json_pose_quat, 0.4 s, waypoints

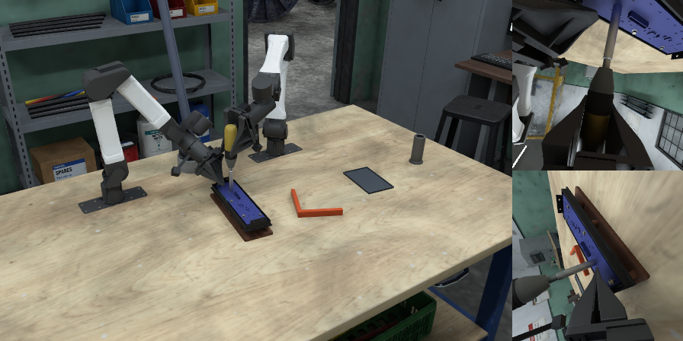R 243 -25 63, 72 43 -55, -41 -38 -83, 0. L 276 -18 179, 20 -91 -35, 98 22 -1, 36. Camera 1456 -687 853, -74 48 -48, 54 84 0
{"right": {"position": [0.243, -0.025, 0.063], "rotation": [0.398, -0.789, 0.390, -0.258], "gripper": 0.000}, "left": {"position": [0.276, -0.018, 0.179], "rotation": [0.442, 0.514, 0.643, -0.358], "gripper": 0.036}}

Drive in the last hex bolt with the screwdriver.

{"right": {"rotation": [0.397, -0.789, 0.390, -0.258]}, "left": {"position": [0.276, -0.018, 0.187], "rotation": [0.438, 0.518, 0.643, -0.356], "gripper": 0.026}}
